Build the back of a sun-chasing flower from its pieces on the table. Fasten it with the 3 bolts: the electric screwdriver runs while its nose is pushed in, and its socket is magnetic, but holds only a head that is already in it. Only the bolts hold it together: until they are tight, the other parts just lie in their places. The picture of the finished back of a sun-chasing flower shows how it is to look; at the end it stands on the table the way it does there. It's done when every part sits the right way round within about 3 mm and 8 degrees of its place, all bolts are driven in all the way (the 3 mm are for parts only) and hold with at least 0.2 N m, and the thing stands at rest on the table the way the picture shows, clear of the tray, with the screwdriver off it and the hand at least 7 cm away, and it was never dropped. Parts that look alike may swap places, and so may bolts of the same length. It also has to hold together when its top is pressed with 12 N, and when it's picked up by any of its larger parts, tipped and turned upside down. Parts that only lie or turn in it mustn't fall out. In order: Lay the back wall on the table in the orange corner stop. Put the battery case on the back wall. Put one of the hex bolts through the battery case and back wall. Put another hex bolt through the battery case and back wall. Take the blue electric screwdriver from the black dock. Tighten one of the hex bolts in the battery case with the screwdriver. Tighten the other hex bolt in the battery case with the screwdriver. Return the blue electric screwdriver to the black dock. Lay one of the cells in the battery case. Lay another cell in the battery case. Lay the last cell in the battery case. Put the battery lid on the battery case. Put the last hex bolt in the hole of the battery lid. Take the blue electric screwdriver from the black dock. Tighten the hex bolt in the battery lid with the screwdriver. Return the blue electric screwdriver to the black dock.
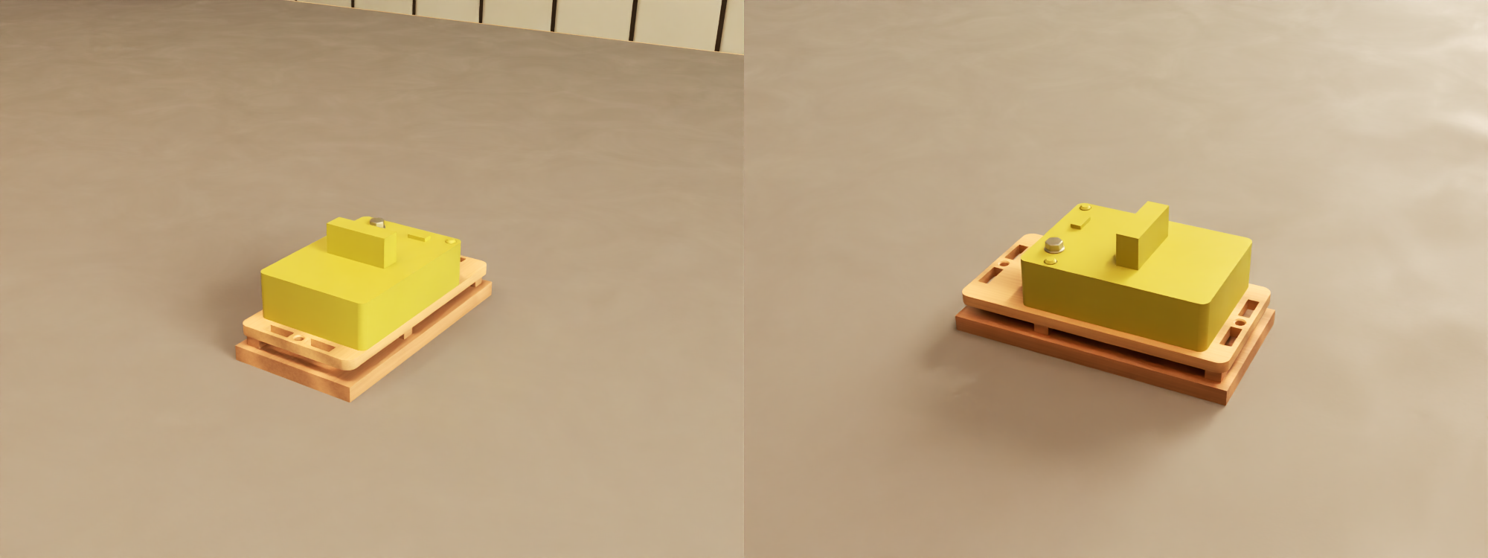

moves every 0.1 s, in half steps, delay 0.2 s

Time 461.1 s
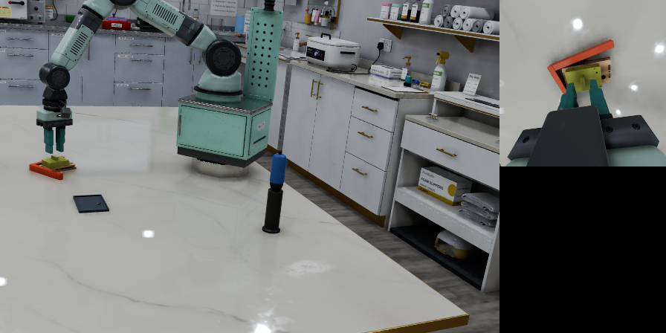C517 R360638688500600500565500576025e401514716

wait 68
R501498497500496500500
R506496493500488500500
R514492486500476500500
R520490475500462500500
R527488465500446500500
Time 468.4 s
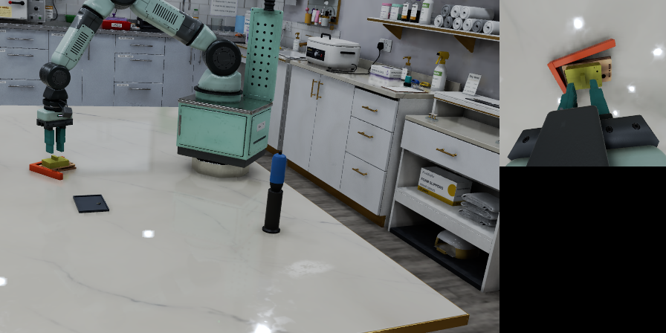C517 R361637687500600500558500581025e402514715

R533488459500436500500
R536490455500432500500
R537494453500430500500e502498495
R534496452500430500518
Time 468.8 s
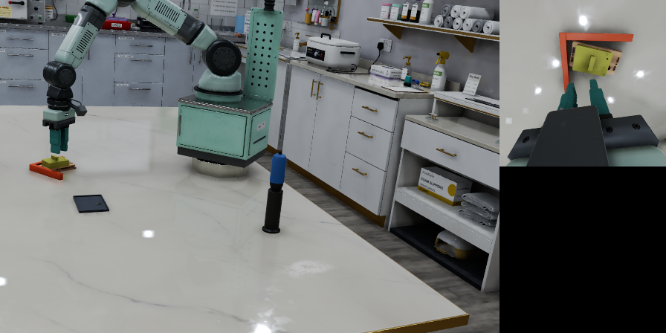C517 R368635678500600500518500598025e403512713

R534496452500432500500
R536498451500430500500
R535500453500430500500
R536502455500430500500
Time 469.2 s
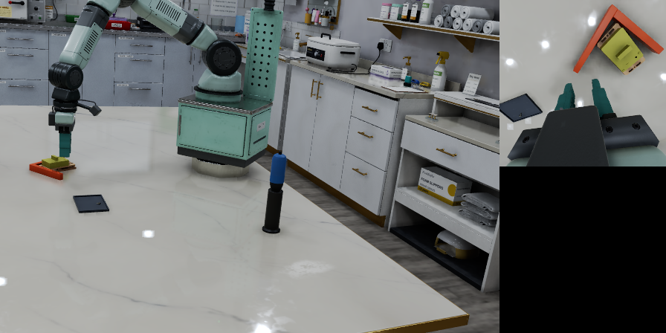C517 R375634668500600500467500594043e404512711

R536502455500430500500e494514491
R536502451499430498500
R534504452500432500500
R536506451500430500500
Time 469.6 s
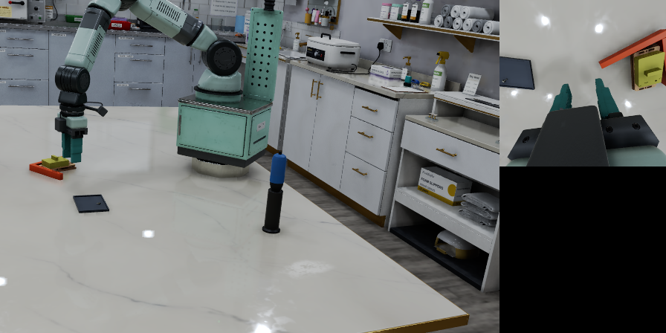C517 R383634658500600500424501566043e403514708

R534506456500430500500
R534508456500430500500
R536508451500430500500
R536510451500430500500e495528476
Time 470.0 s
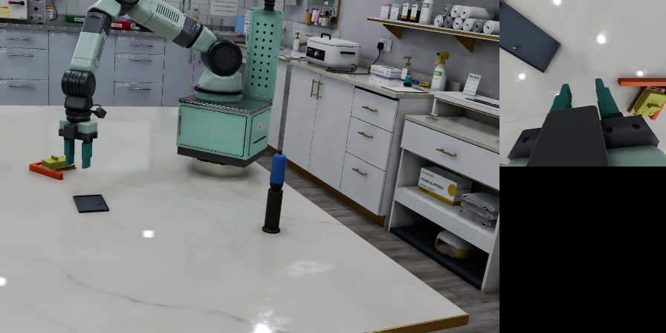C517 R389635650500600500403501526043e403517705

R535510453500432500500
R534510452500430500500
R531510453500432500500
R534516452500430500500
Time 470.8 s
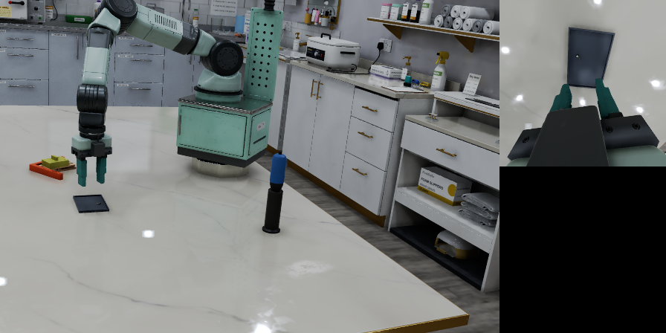C517 R404641629501600501429501430043e403530693

R515510479498468501500
R509506490500484500500
R503502497500494500500
hold
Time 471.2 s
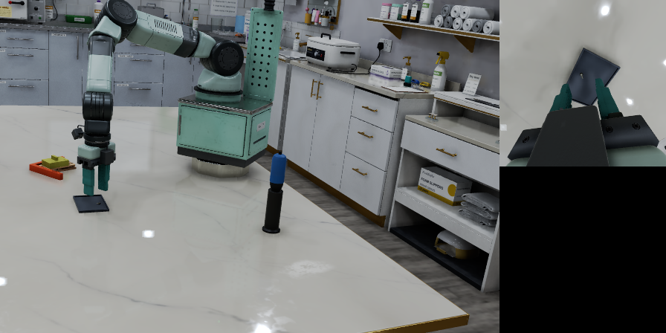C517 R409644623500600501453501412043e404535687

R500500500
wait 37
R500500500500500500469
R500502500500498500500
R500506500500494500500
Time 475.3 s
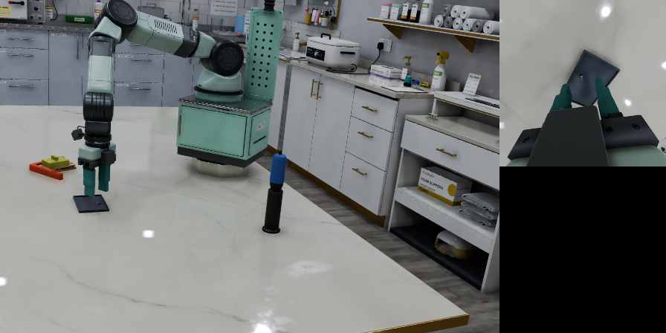C517 R409644623500600500454500411043e404535687

R498508501500490500500
R498510501500490500500
R498512501500490500500
R498514501500488500500e493518503
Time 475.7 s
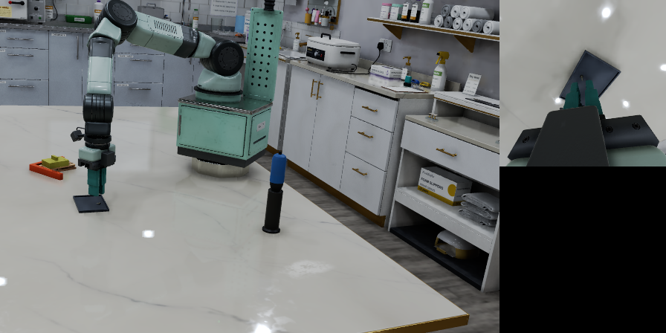C517 R409645623500600500458500409012e404536687

R500514500500488500500
R500514500500490500500
R500516500500492500500
R501518502500494500500
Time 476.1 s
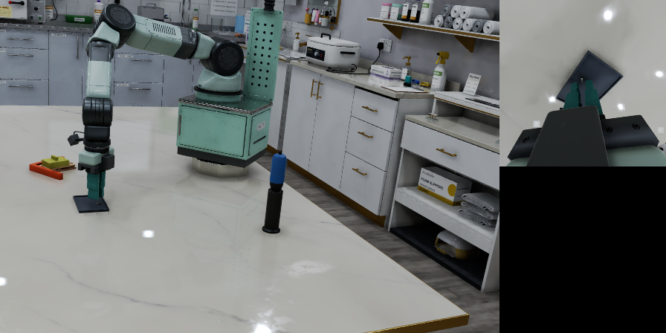C517 R408648623500600500465500406012e403539688

R501514502
R500510500
hold
hold
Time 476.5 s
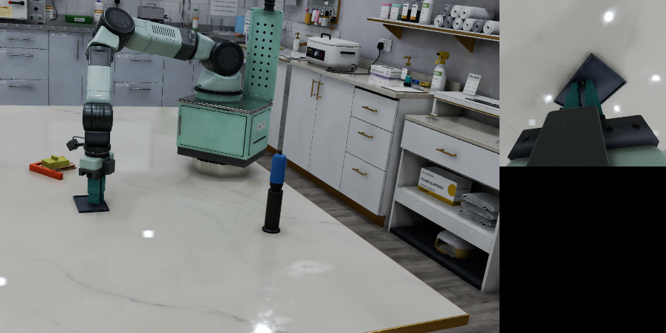C517 R409651624500600500469500405012e403541687

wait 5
R500500500500500500497
hold
hold
R499500498500500500497
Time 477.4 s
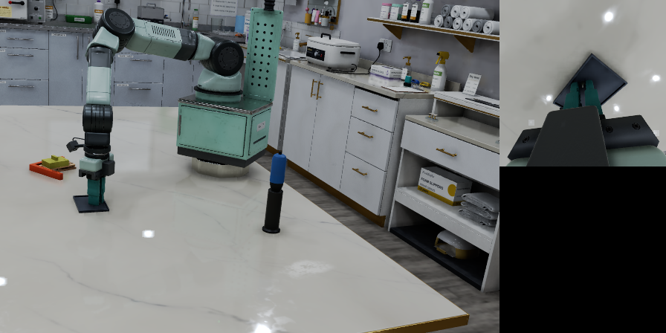C517 R408652623500600500469500405009e403542687

hold
R500500500
hold
hold
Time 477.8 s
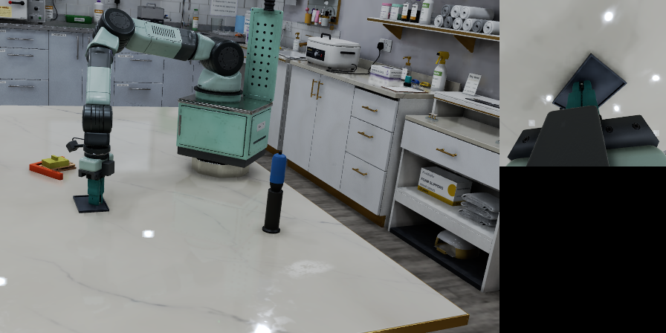C517 R408652623500600500469500405006e403542687

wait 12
R500498500
R500494500
R501486502
R507476506500504500500
R517468510500512500500
R533464523500522500500
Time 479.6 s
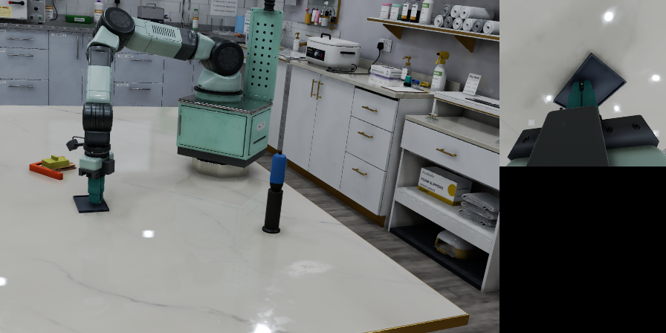C517 R408650623500600500469500405006e403541687

R547468537500532500500
R558482548500542500500e513450510
R562498551500546500500
R556516546501542497500
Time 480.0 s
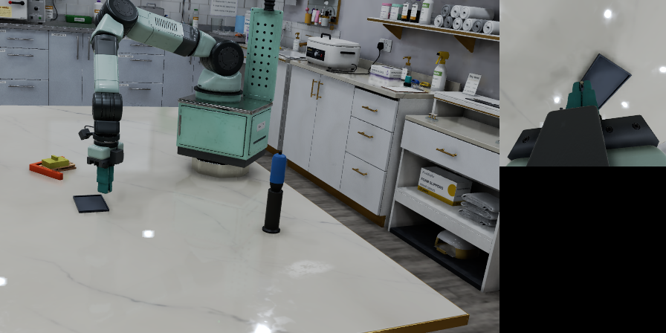C517 R415643628500600500455500411006e405531689

R548528539501534497500
R535534527500522500500
R522532517500514500500
R510524509
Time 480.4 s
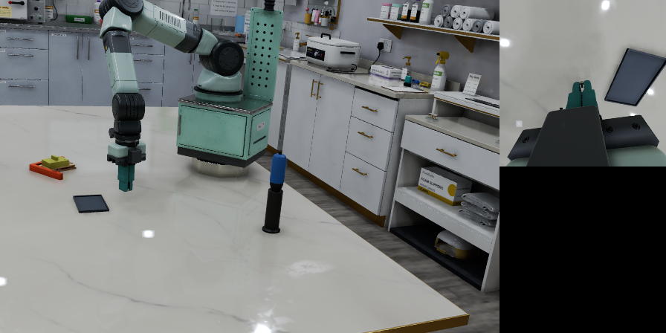C517 R428647639501600500429500429006e409525686

R503514503
R502506499
hold
hold
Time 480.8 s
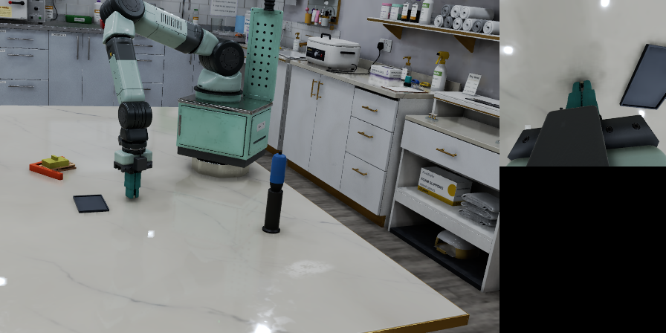C517 R430651640500600500426500432006e409527684

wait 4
R498502501
R497506499
R497508499
R498508501
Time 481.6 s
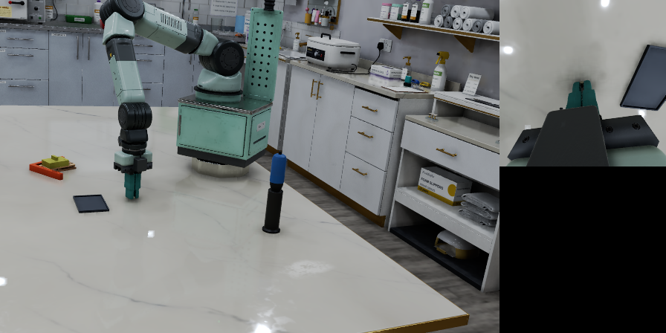C517 R429651640500600500426500432006e409527684

R498506501
R500500500
hold
hold
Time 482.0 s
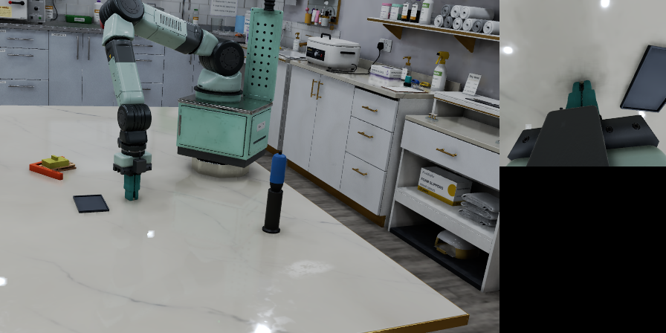C517 R429652640501600500426500432006e409528684

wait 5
R500500500500500500524
hold
hold
hold
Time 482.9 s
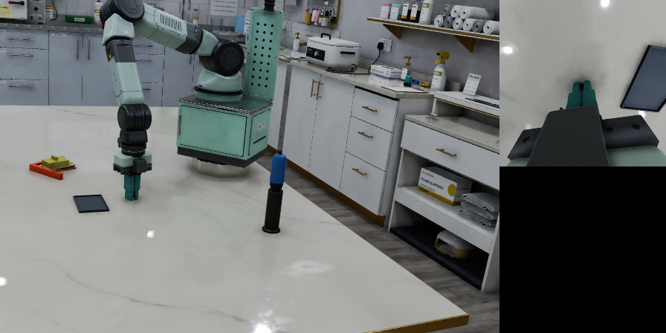C517 R429652640501600500426500432020e409528684

hold
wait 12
R498494501
R499486503501500502500
R499476503507502506500
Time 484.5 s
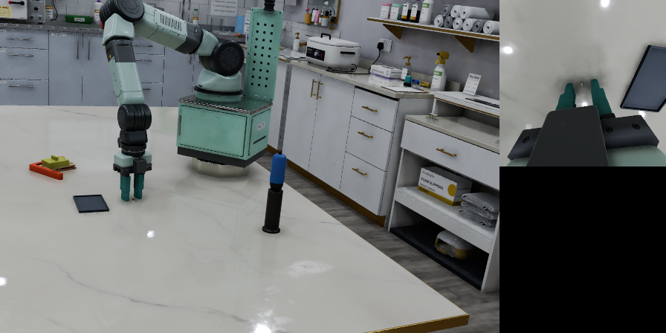C517 R429652640501600500426500432030e409528684

R498470501513502510514
R497466499523504519500
R498466501533506528500
R502470499540508535500
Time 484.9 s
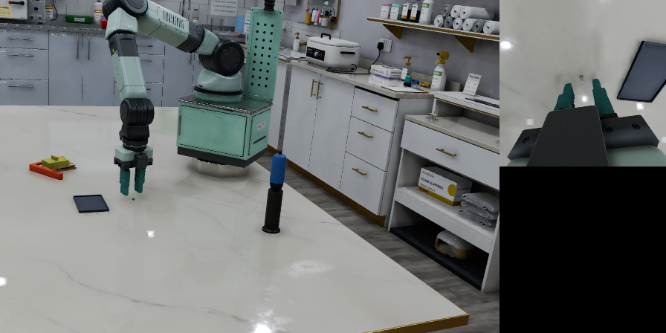C517 R429646641493599509425501434044e414523681

R502476499546510538500e569524420
R504484498548510539500
R501492502550508538500
R504500498550508538500
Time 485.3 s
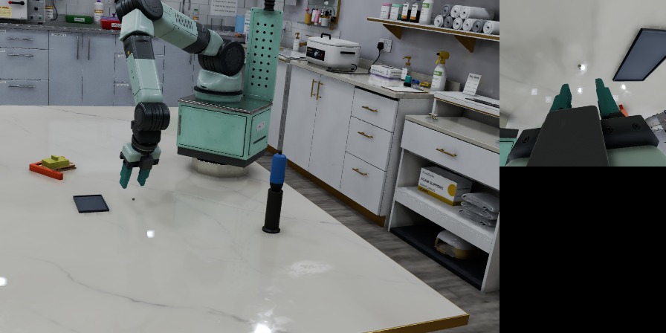C517 R429641640470587540421501439044e428527665

R503508497549508536500
R506514498545508531500
R506516498538508525500
R502514499527504519500
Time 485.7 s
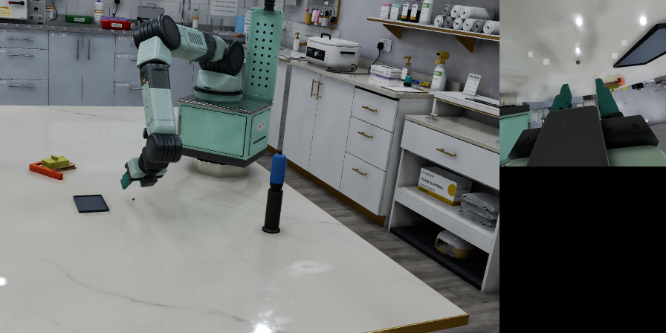C517 R430642640455557568417501444044e443545650

R500510500516502513500
R500506500509500505500
hold
hold
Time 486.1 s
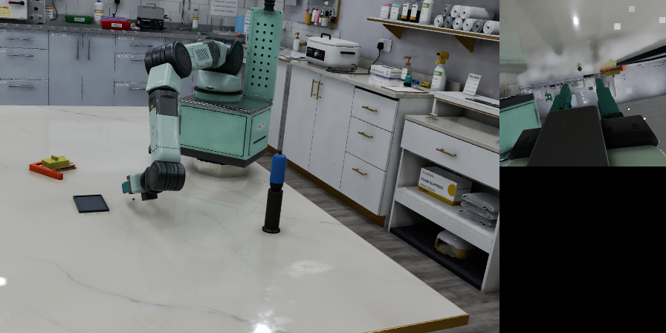C517 R430644640452542577416501446044e449557647

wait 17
R498500501500500500472
R498502501e493504503
R499504498
R499506498500498500500
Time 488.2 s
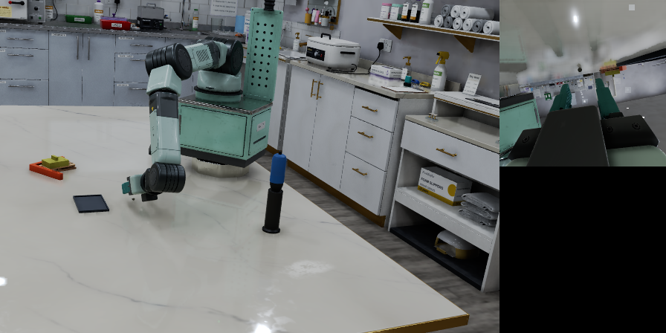C517 R430644640451542577416501446035e449557647

R501508497500496500500
R500510500500496500500
R500510500500496500500
R500512500
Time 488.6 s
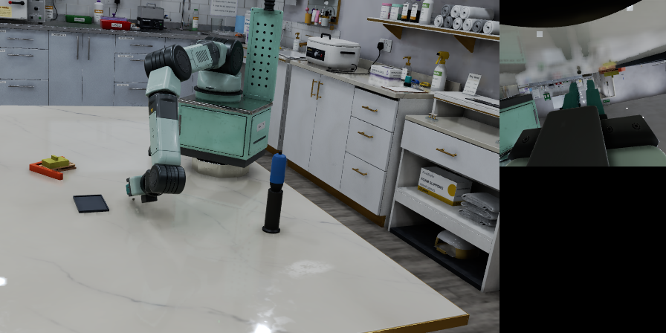C517 R430645640450542576417501445016e449559647

R502512499500498500500
R502510499500498500500
R499508498
R499506498
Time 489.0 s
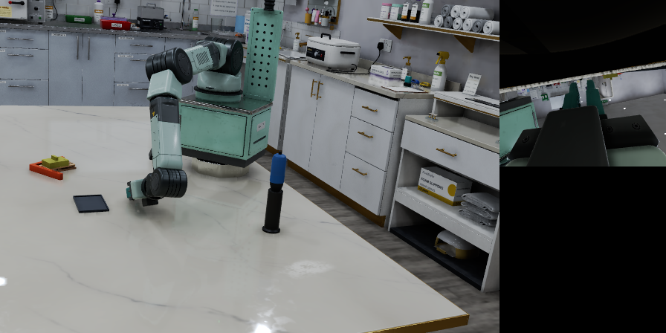C517 R430648640449542575418501443016e450560647

R500504500
hold
hold
hold
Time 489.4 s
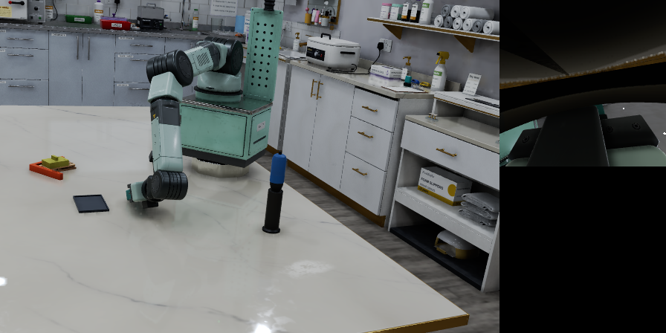C517 R430649639448542575418501443016e450561647

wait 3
R500502500
R501504502
R500506500
R502506499
R500500500
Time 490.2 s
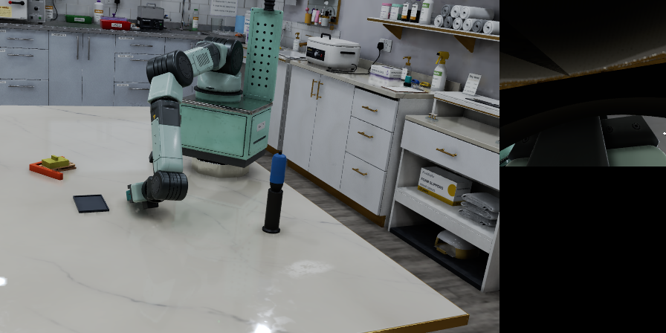C517 R430649639448542575418501443016e451562647

hold
hold
hold
hold
hold
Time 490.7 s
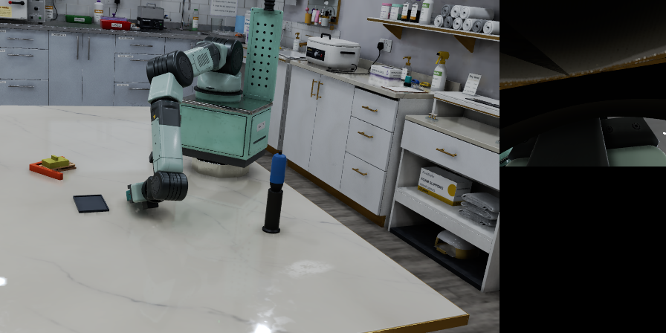C517 R430649639449542575418501443016e451562647

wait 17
R500500500500500500484
hold
hold
hold
hold
hold
